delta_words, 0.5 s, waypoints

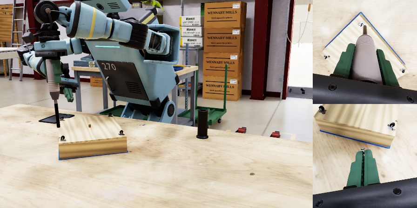R -390 292 1387, 41 55 -73, -75 -25 -61, 2. L -333 146 1008, 4 100 -4, -78 6 62, 33. Base. Camera 1168, 0 22 97, 100 1 0

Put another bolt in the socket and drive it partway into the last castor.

R down 2 tipaway 0 close 2 L down 1 tipaway 0 close 33 B500500500
